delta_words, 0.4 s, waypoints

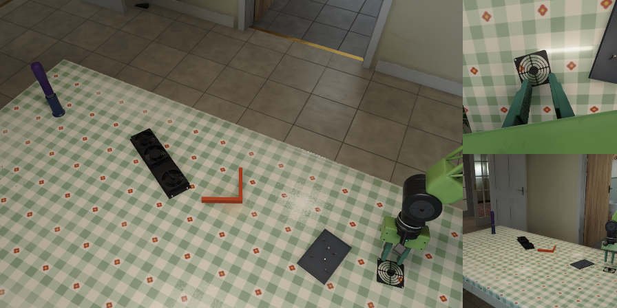R 450 1040 451, -7 97 -25, -96 1 29, 32. Base. Camera 1084, 0 78 63, 100 0 0

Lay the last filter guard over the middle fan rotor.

R right 6 down 26 near 23 cw 1 close 1 B500500500
